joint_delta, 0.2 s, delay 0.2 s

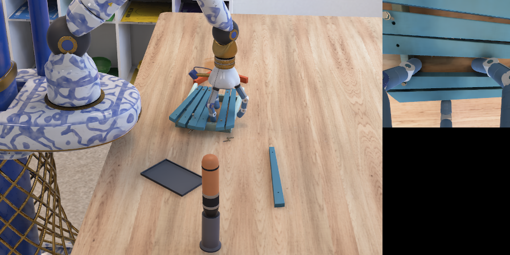R joints -10 42 17 111 -22 30 -13, 455 173 34, 0 0 -100, 57 82 0, 80, tips 0 -48 147, 42 24 147, -41 24 146. Torso joints 521. Base. Camera 485 -1508 903, -6 87 -48, 100 7 0

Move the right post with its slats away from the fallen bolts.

R499502499499499498501489t500508500i493497500m506497500 B500500500
